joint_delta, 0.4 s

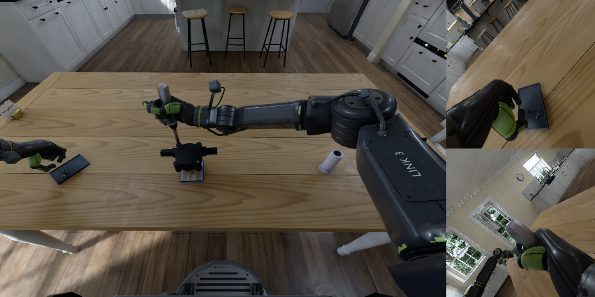R joints 89 10 -112 77 -122 -28 -60, 472 212 268, -50 86 -1, 86 50 6, 0, tips 35 65 102, 20 40 66, 5 39 67, -9 34 62, -22 32 59. L joints 24 59 -2 59 76 -69 -45, 469 596 42, -5 2 -100, -96 27 5, 2, tips 18 -34 106, 18 -60 108, 6 -44 74, -9 -40 66, -21 -39 59. Torso joints 374. Base. Head 0 50. Camera 99 4 578, 64 0 -77, 0 -100 0

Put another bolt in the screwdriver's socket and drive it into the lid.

R497499496496499498503500t500503498i500505490m501506488r499511492l501508491 L501500499499499500500501t500500500i500500500m500500500r500500500l500500500 B500500500
